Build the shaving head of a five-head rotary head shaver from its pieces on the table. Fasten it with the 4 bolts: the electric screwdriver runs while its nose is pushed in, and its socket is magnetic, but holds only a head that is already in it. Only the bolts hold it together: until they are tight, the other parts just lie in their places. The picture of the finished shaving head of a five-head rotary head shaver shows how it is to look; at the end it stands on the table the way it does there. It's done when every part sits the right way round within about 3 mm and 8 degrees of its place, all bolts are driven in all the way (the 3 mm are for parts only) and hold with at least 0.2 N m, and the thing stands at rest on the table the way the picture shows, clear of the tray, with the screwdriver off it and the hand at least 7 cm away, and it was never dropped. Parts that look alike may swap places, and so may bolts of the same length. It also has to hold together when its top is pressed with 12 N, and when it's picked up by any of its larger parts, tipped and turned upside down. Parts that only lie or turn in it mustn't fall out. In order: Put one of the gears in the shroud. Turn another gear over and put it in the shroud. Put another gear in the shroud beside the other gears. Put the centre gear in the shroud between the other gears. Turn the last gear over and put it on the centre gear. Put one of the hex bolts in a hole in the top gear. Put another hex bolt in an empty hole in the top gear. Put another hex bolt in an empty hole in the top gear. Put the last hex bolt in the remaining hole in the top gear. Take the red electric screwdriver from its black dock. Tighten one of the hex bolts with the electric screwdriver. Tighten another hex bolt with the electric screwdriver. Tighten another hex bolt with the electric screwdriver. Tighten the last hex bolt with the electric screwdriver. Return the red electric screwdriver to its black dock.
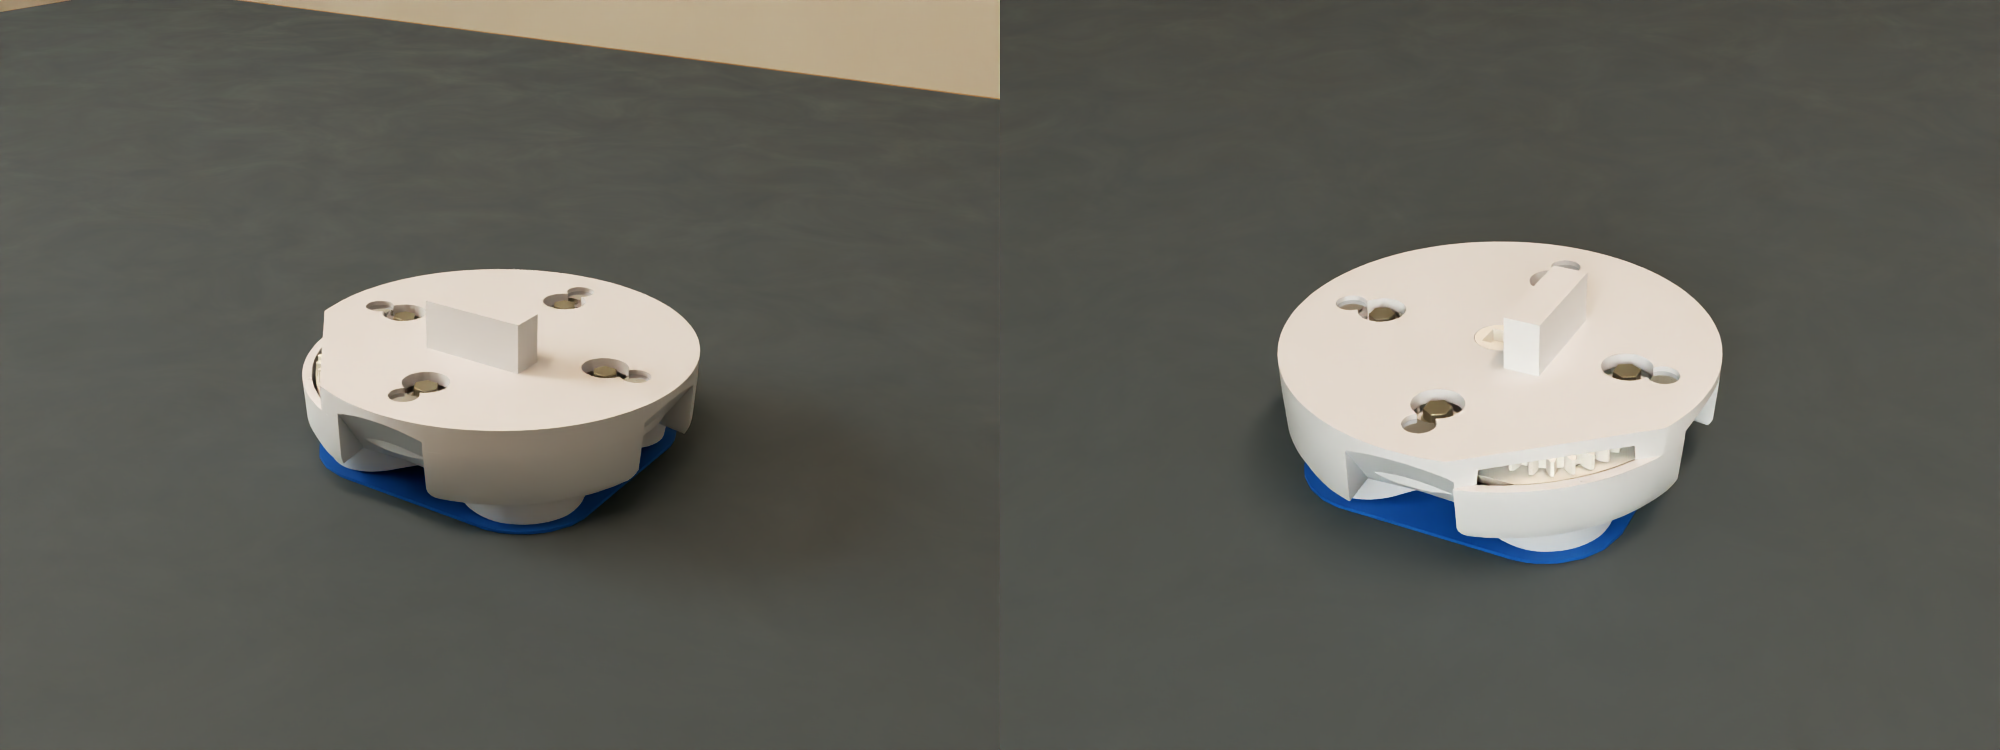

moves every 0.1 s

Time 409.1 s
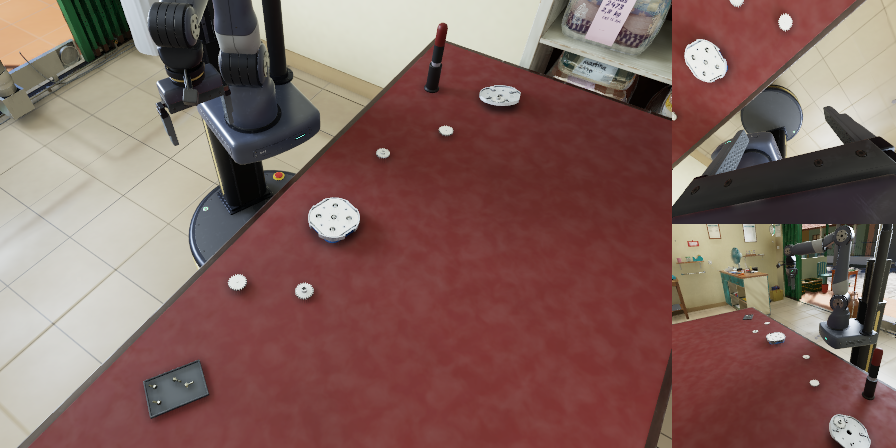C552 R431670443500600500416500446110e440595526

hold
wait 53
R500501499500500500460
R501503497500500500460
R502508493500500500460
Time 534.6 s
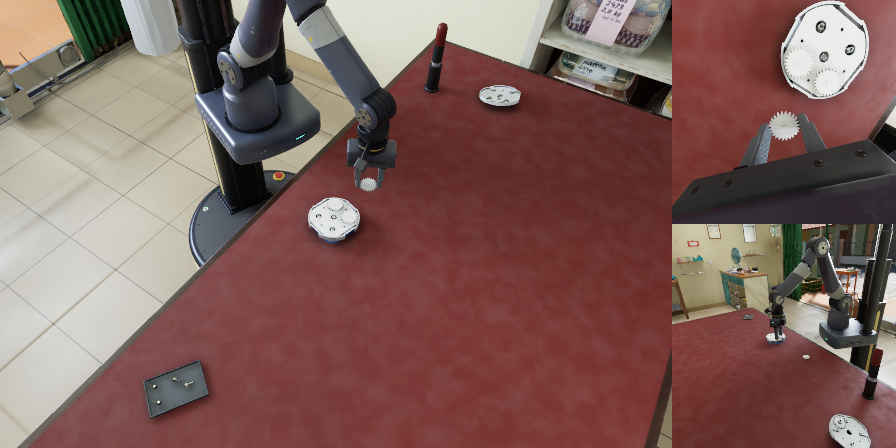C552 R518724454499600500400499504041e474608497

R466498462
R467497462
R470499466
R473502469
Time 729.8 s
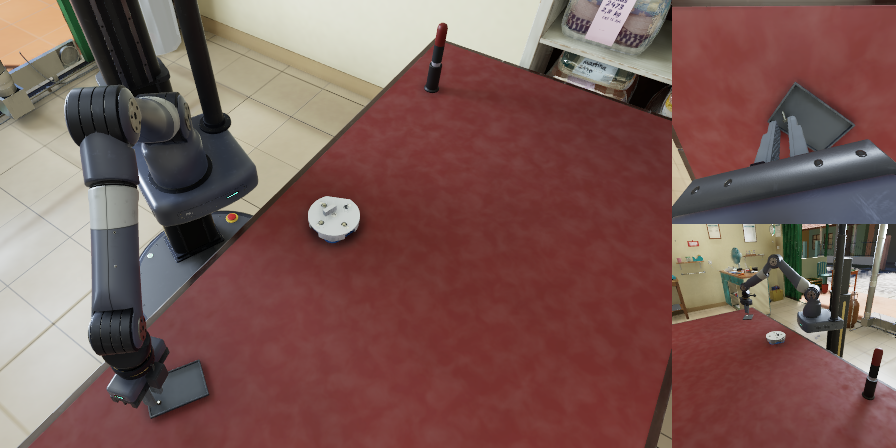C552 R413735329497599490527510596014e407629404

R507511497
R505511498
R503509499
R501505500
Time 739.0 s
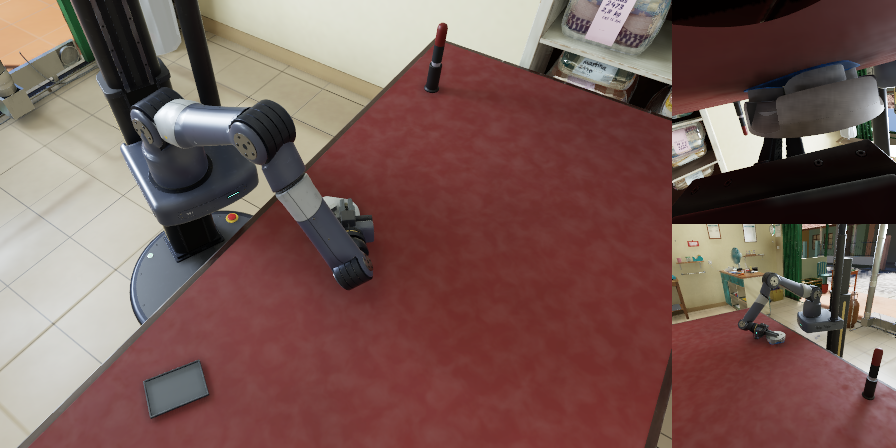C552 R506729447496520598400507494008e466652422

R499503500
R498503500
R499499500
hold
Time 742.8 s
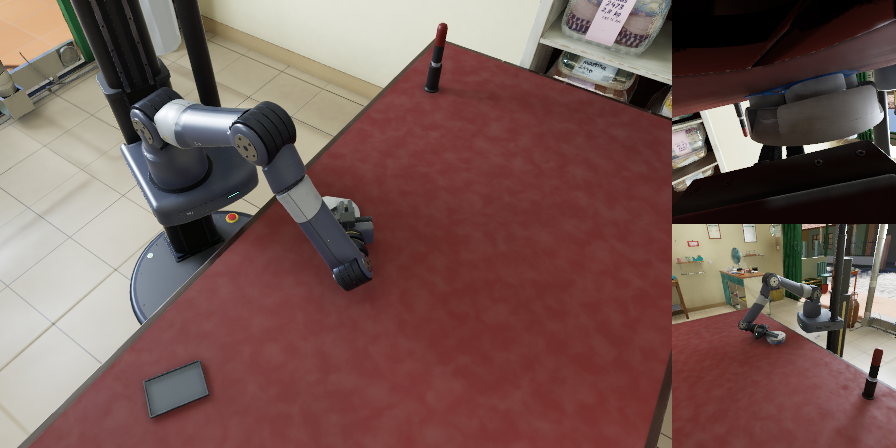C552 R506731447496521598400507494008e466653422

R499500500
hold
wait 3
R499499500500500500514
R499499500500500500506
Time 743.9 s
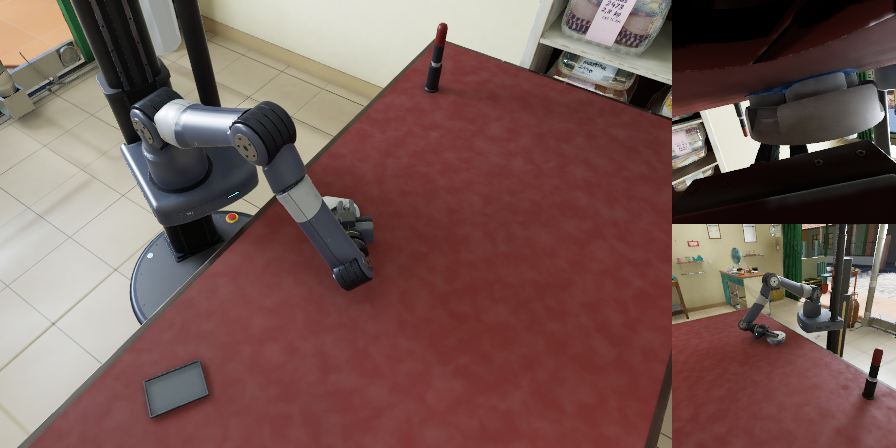C552 R506731447496521598400507494014e466653422

hold
hold
hold
hold
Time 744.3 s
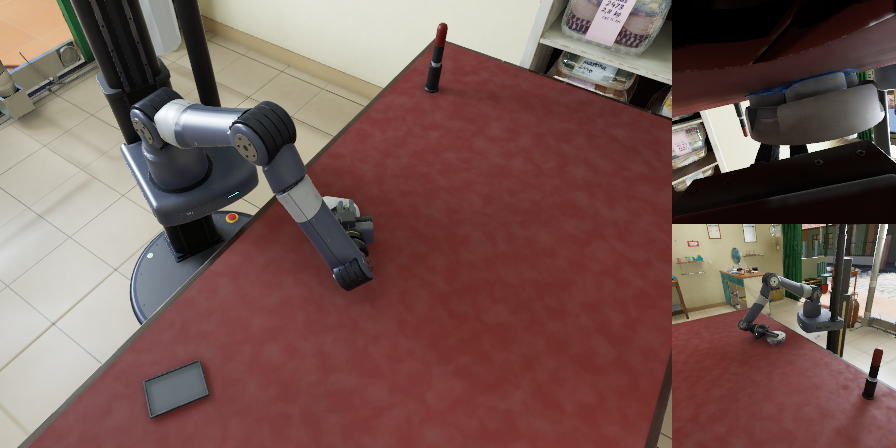C552 R506731447496521598400507494014e466653422

hold
hold
hold
hold
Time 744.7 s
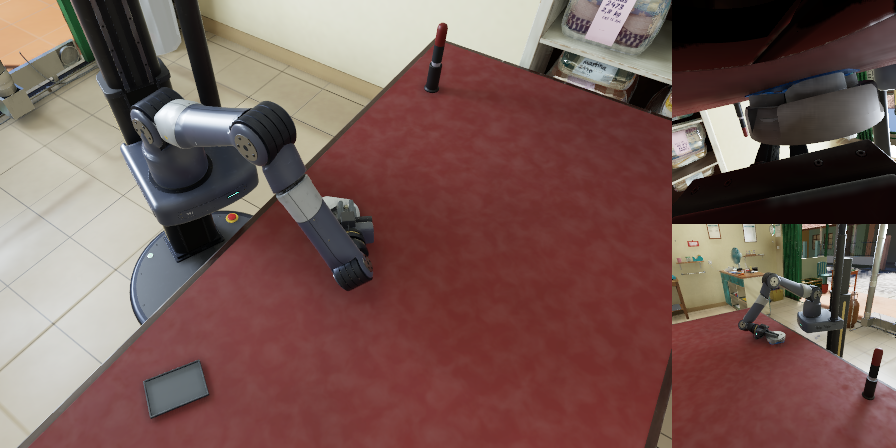C552 R506731447496521598400507494014e466653422

hold
hold
hold
hold
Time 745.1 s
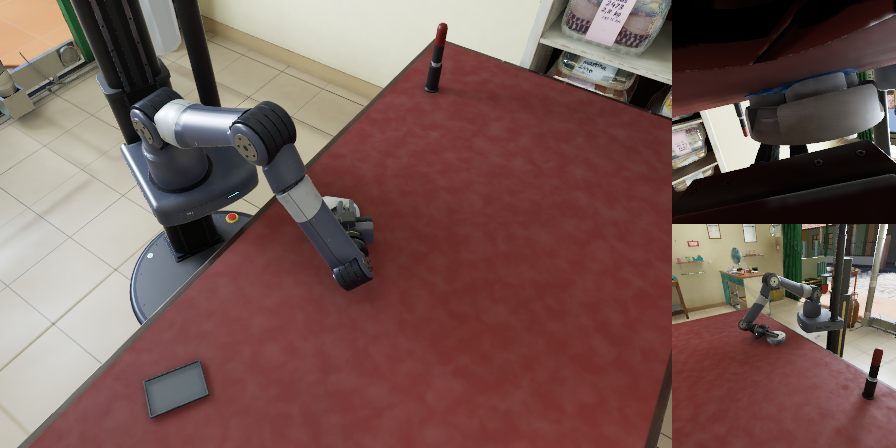C552 R506731447496521598400507494014e466653422

hold
hold
hold
hold
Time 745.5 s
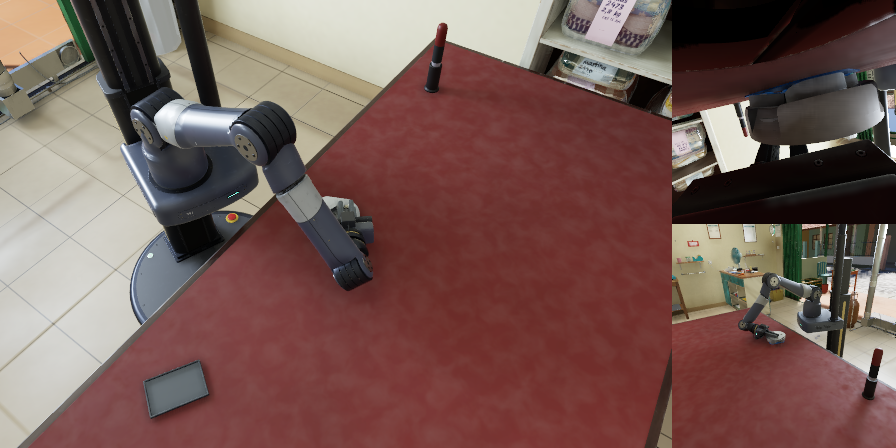C552 R506731447496521598400507494014e466653422

hold
hold
hold
hold
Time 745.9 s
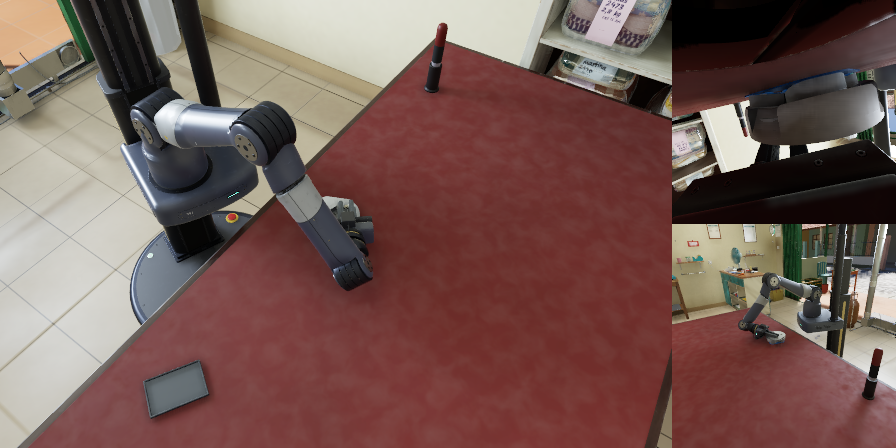C552 R506731447496521598400507494014e466653422

hold
hold
hold
hold
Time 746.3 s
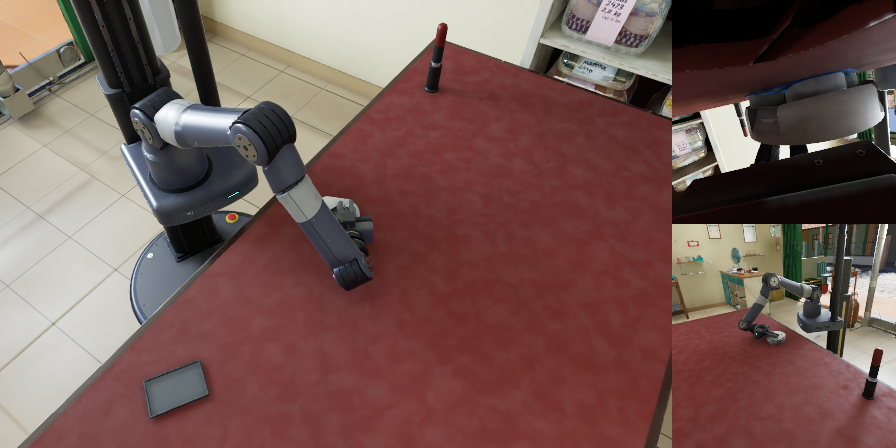C552 R506731447496521598400507494014e466653422

hold
hold
hold
hold
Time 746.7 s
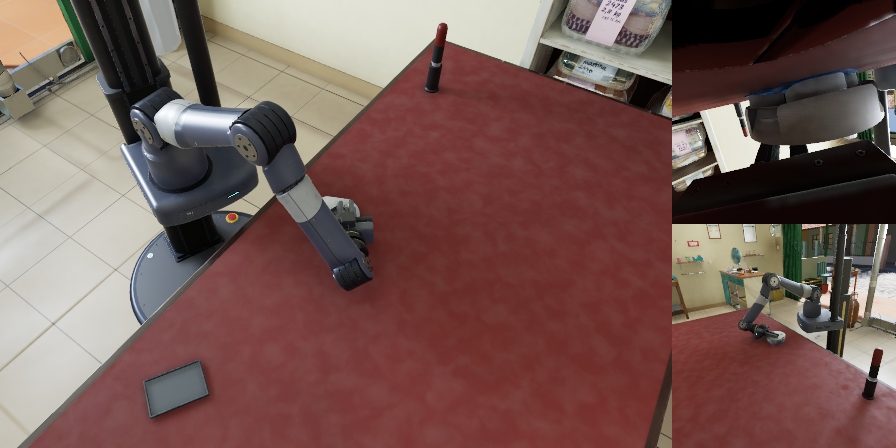C552 R506731447496521598400507494014e466653422

hold
hold
hold
hold
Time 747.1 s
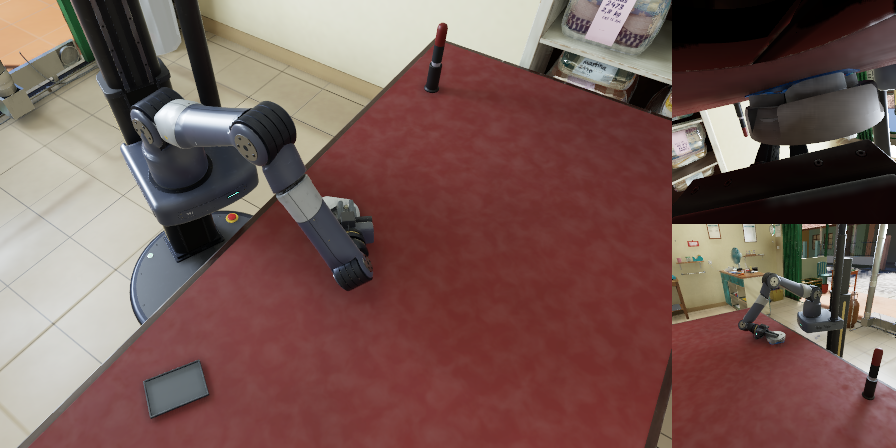C552 R506731447496521598400507494014e466653422

hold
R498497500
R498493500
R499488500
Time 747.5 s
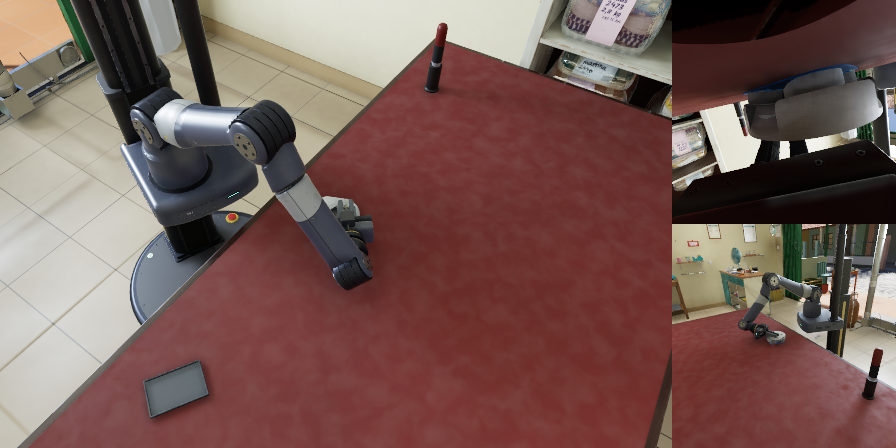C552 R506729447496521598400507494014e465652422

R498482502
R496475505
R493472510
R489470515
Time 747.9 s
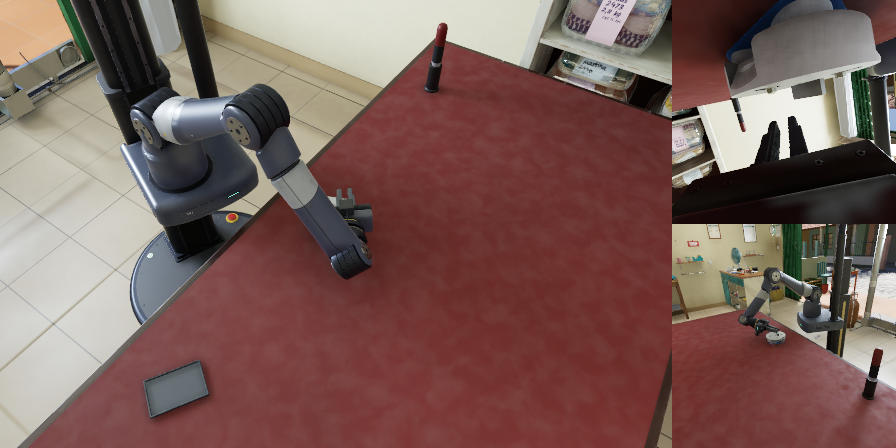C552 R504720449496521598400507494014e463644425

R487473517
R488479517
R490485514
R493490509
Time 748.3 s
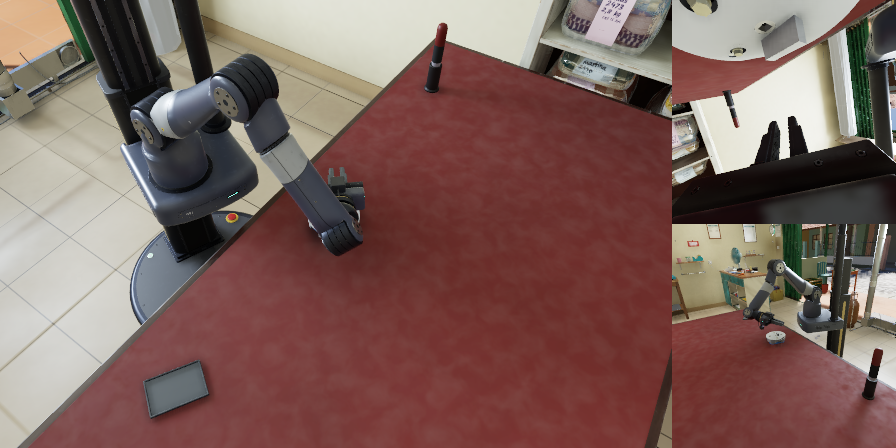C552 R500711456496521598400507494014e458633431

R496494505
hold
hold
hold
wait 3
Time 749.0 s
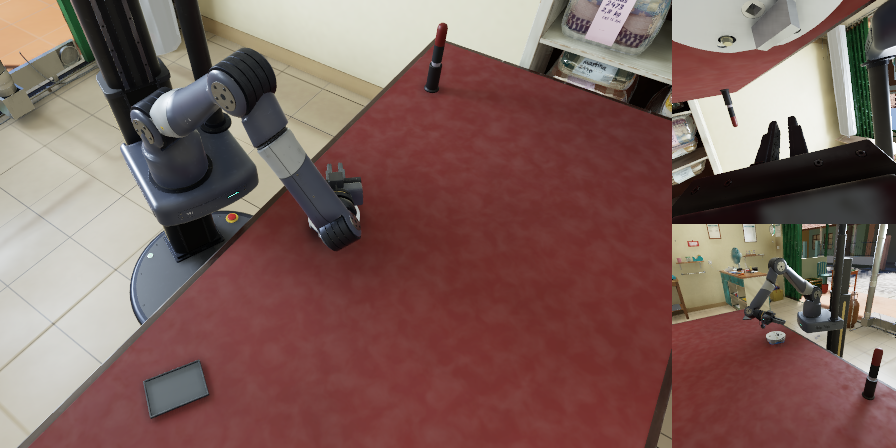C552 R499709457496521598400507494014e458632431

B499504500
B495511500
B491520500
B488529500
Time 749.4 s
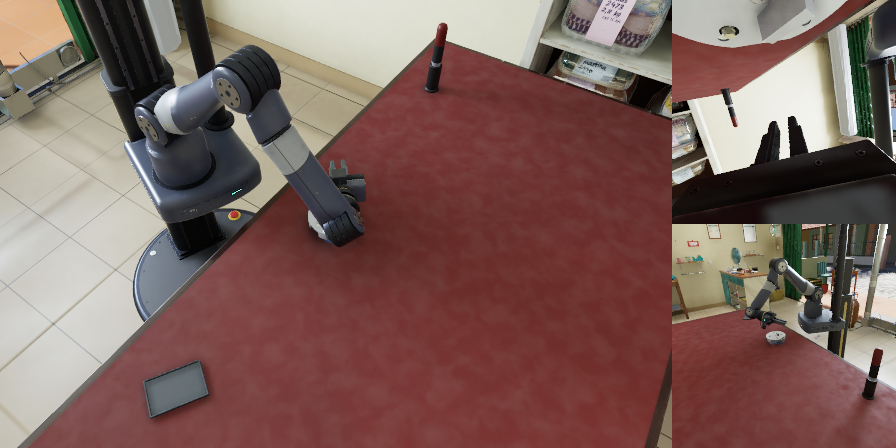C552 R502709461496521598400507494014e461632436

B485537501
B481544501
B478550500
B476555500
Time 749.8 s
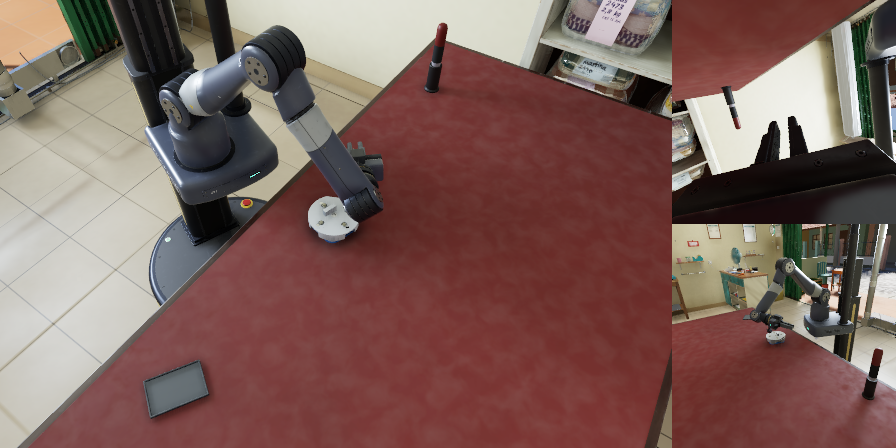C552 R513709478496521598400507494014e472632452

B475559501
B474562501
B474562500
B473562500
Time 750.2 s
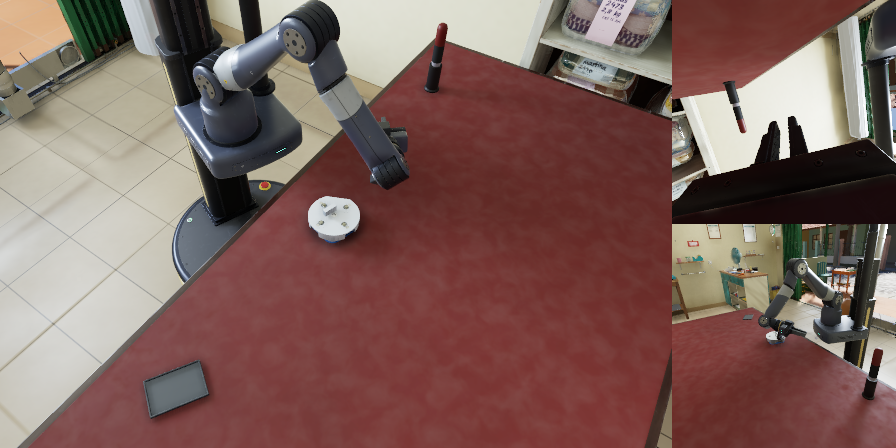C552 R530709502495521598400507494014e488632476

B474560501
B476556501
B478552501
B481547501
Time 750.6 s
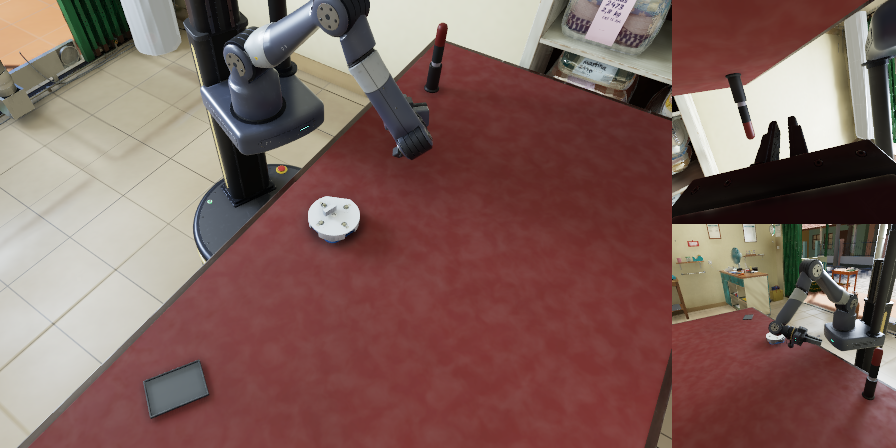C552 R545709525495521598400507494014e504632499

B483540500
B486532500
B490524500
B494515500
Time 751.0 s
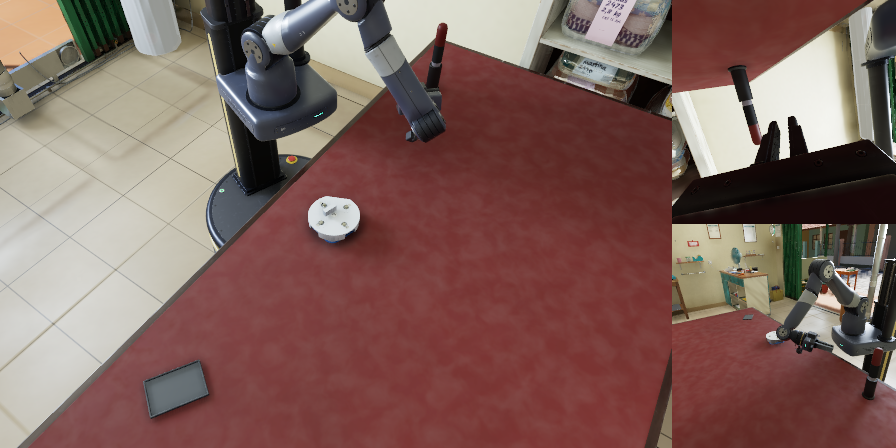C552 R554709539495521598400507494014e513632512

hold
hold
hold
hold
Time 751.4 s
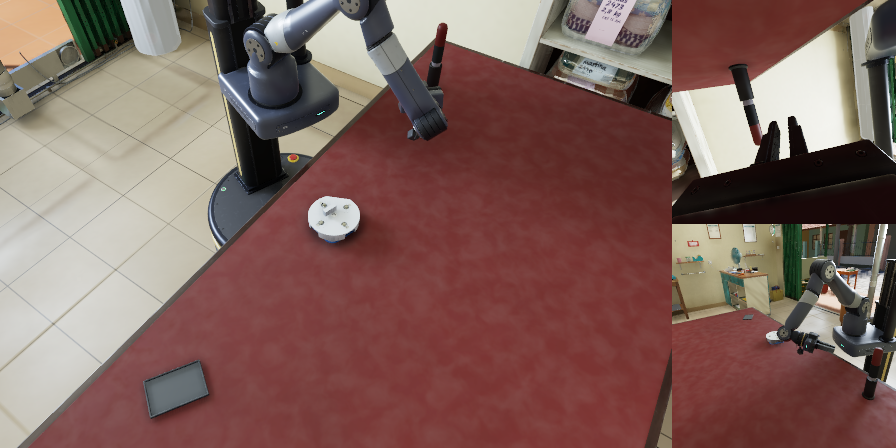C552 R554709540495521598400507494014e513632514

hold
hold
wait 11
R499499500500500500540
R500498501498500499540
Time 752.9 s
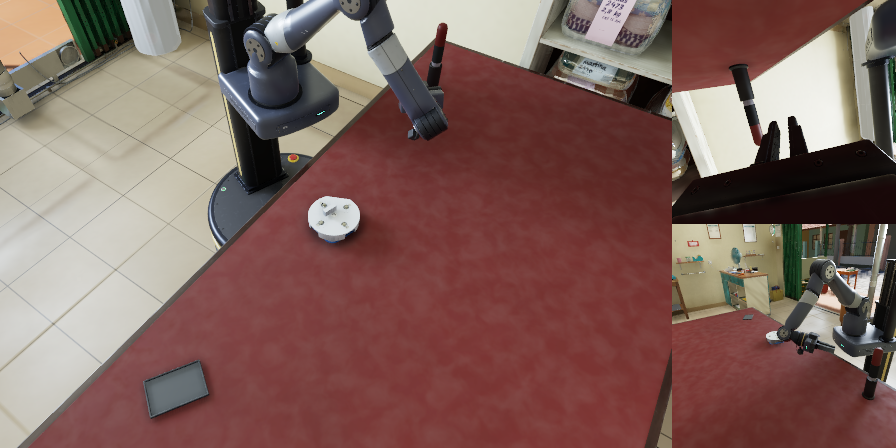C552 R555709540495521598400507494019e513632514

R501496503495499499540
R502492506490498498540
R503489508486498497538
R504485511482497496500
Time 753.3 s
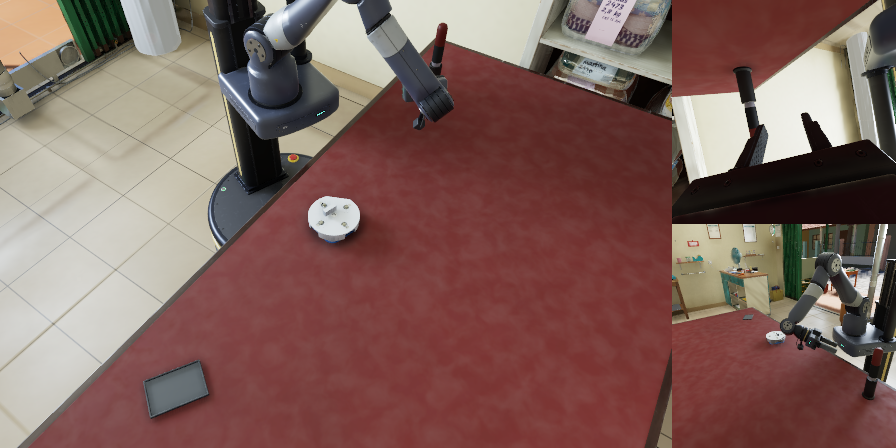C552 R556706543493538592401508489055e511625519

R506483513478496496500
R506482513477496496500
R507481513477496495500
R507482512477496495500
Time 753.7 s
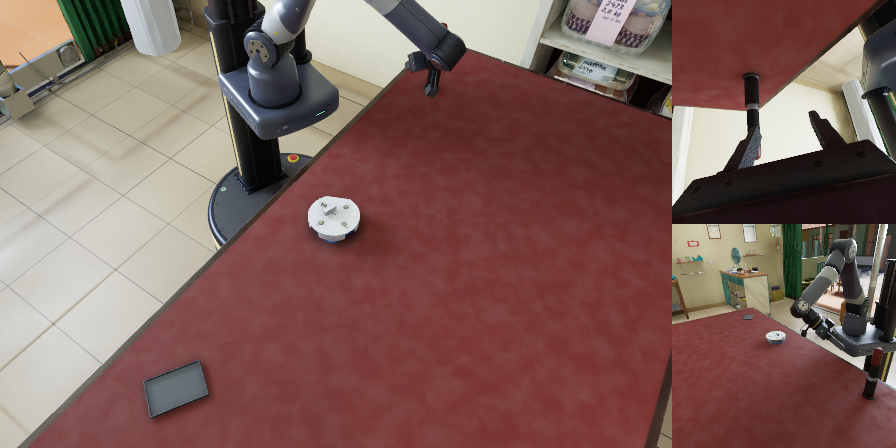C552 R560698548491567573403510480070e502612533

R507482512477495495500
R506482512478496495500
R507482513477496495500
R507482513477496495500
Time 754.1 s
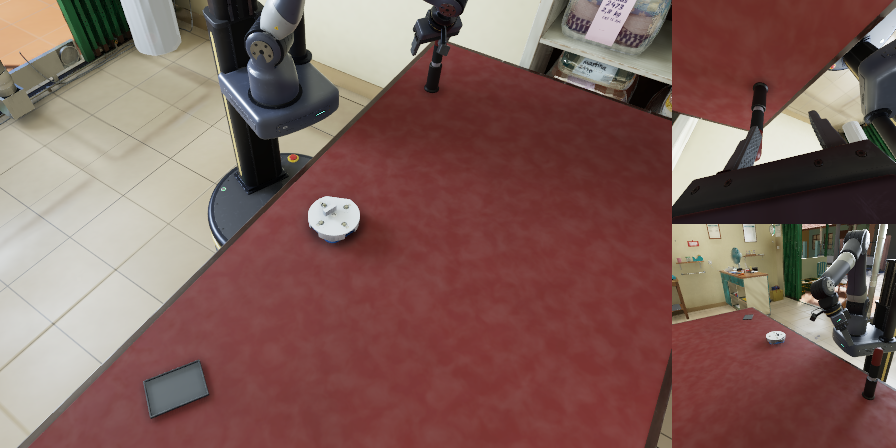C552 R563690554493589545405508470070e493604545

R507482512478496495500
R506481512477496495500
R507482513478496496500
R509485518482497497500
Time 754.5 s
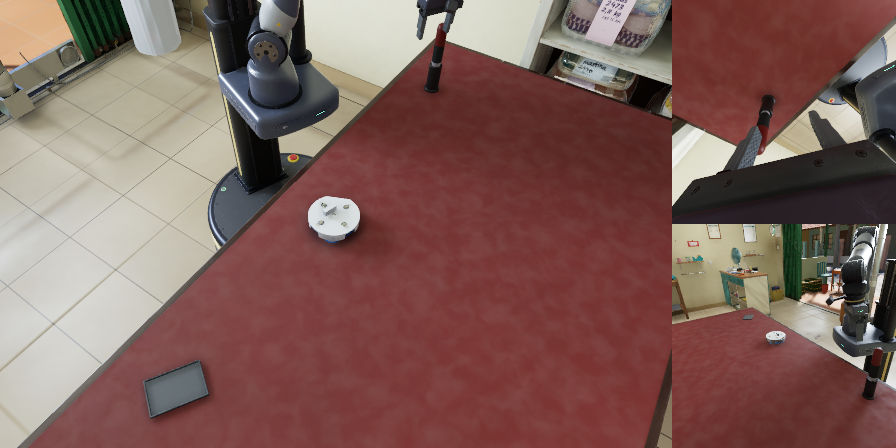C552 R567683560497599513407502463070e487601554

R511489523486497497500
R513494530491498498500
R514497535495499499500
R514500533
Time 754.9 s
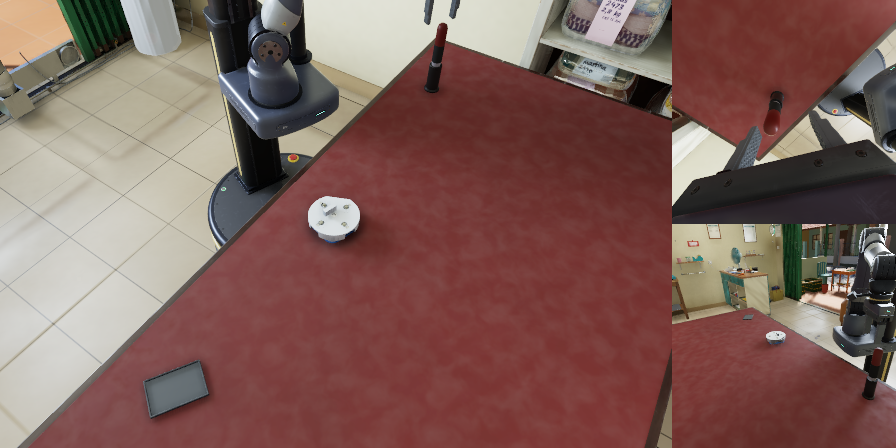C552 R573681574500600500408500460070e491603561

R512501528
R508501520
R505500512
R502499505
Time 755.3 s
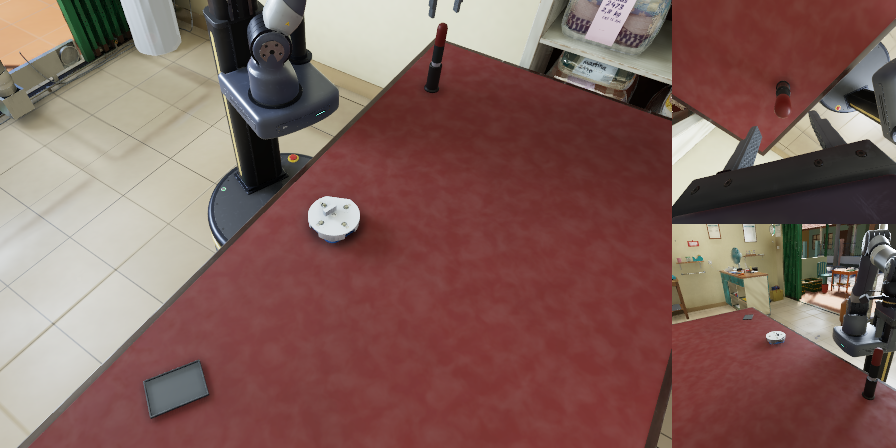C552 R577681581500600500408500461070e495605565

hold
hold
hold
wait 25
R499500500500500500478
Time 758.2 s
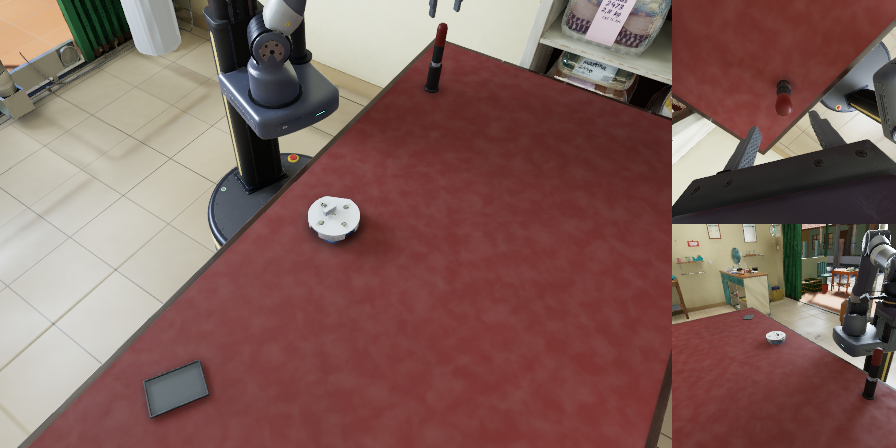C552 R577681581500600500408500460070e496605565

R499504498
R499510495
R500519493
R500529492
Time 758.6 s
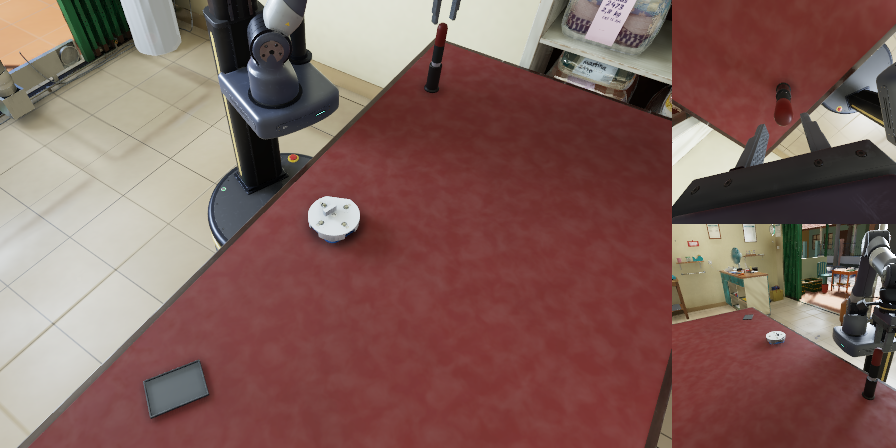C552 R577687580500600500408500460048e497606564

R499534494499500499500
R498534497
R499530500
R499525500
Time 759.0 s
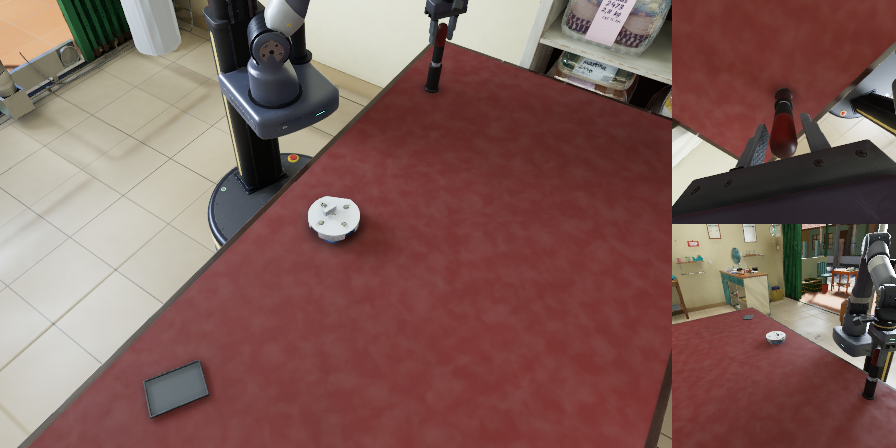C552 R577702579500600499408500460048e500608565

R498517500
R499509499
R500504499
hold
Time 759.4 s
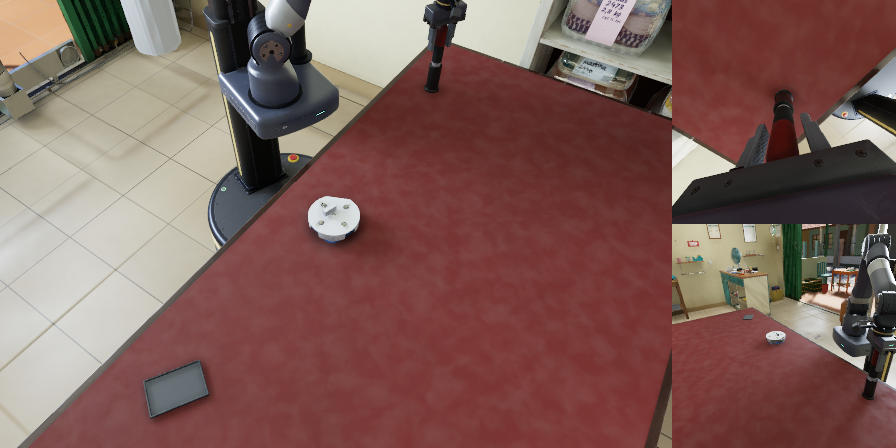C552 R577706578500600499408500460048e502609565

R499499500
R499499500500500500460
R499499500500500500460
R499499500501500500460
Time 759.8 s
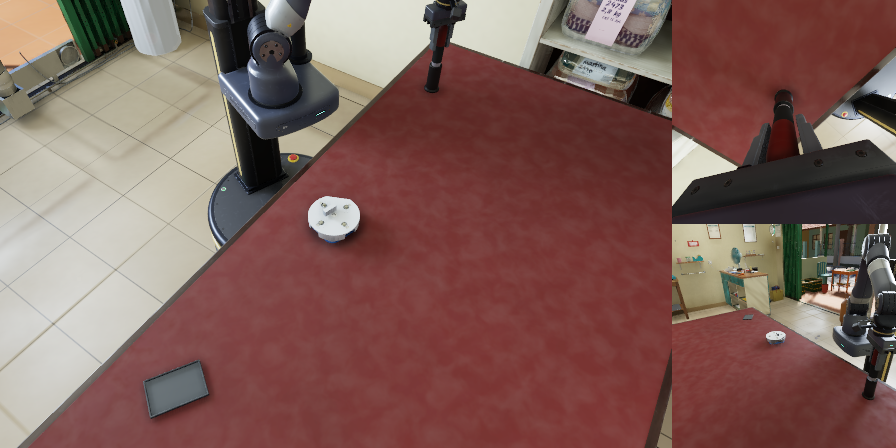C552 R577706579500600499408500460032e502609565

R499499499501500500464
hold
hold
hold
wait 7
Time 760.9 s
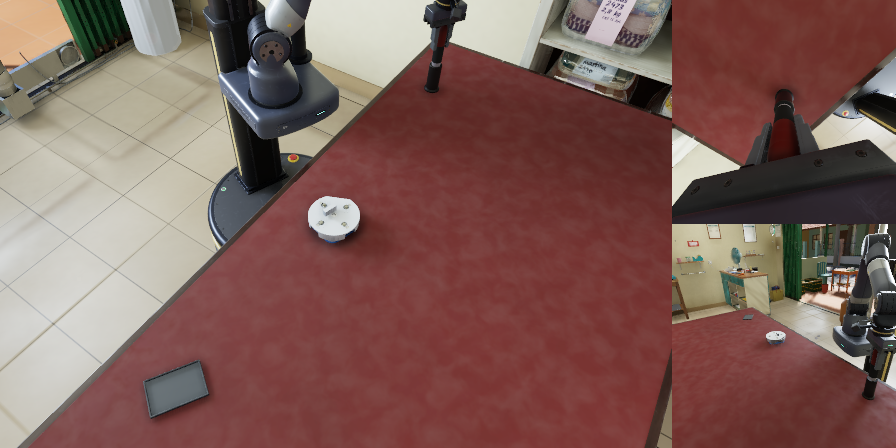C552 R577706579501600501408501460031e502609565

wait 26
R498497499
R499494500
R499487500
R499479500
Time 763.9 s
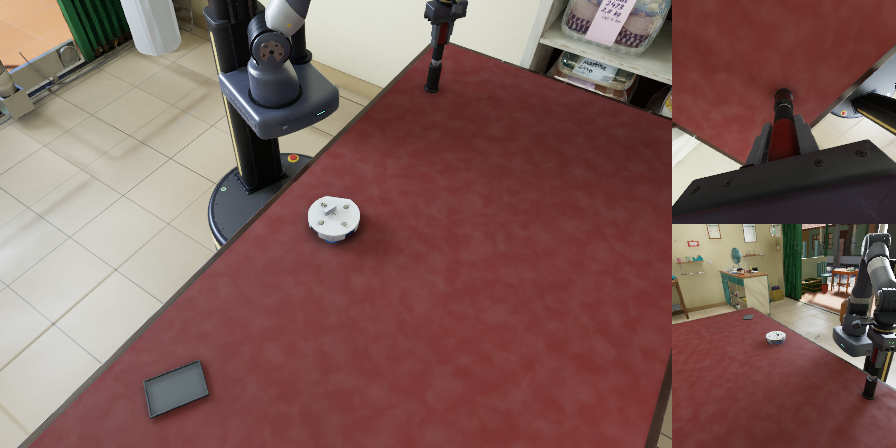C552 R577702579500600500408500460031e501609565

R499470500
R499462500
R499457499
R498454496
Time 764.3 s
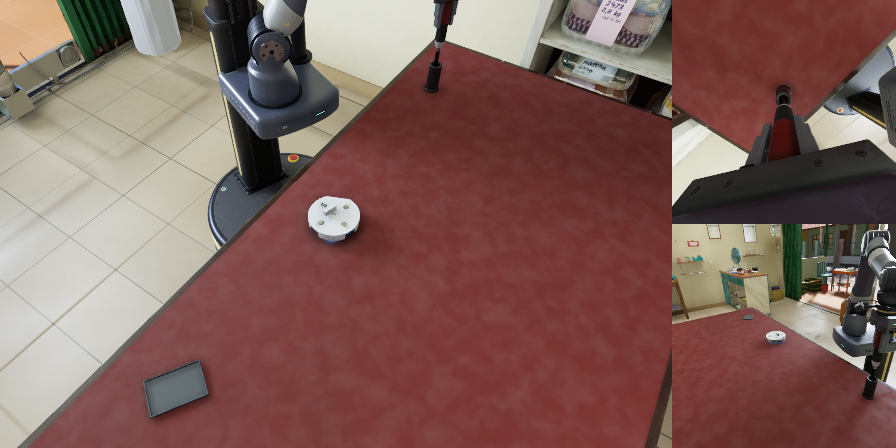C552 R577686578500600500408500460031e497606564

R493460490
R488469483
R482480473
R477489464
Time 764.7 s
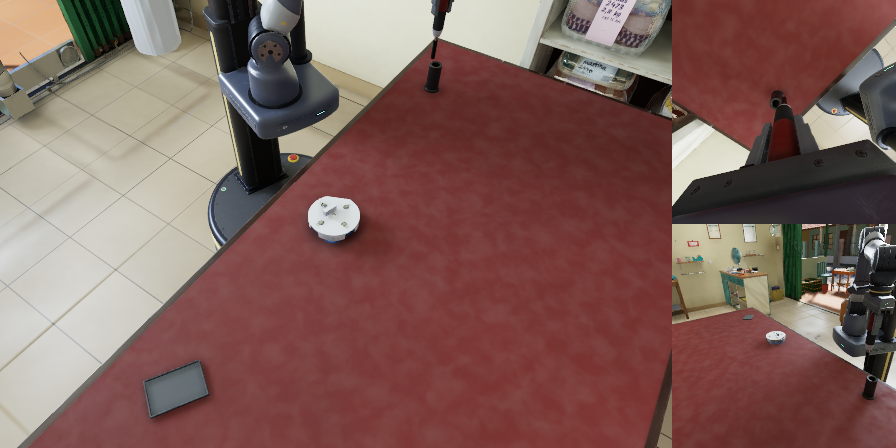C552 R571674569500600500408500460031e489602561

R474495460
R473498458
R472498456
R472498456
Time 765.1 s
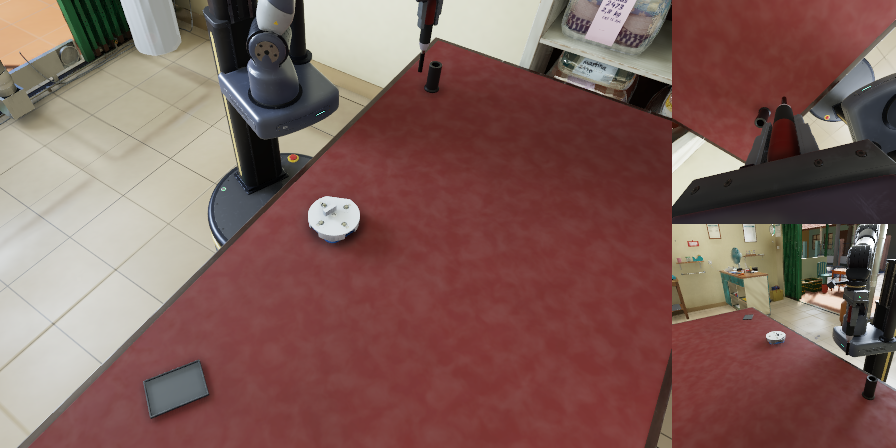C552 R559674551500600501408501460031e477598555

R472499457
R471499456
R471499457
R472499457
